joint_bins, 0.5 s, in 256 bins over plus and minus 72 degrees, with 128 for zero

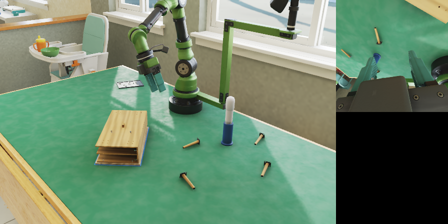R joints 63 7 78 114 -8 83 -6, 288 135 216, -17 35 -92, -19 -93 -32, 62. Camera 1105 1139 717, -59 -68 -42, -76 66 0

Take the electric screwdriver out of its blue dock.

101 98 91 145 157 145 26 168
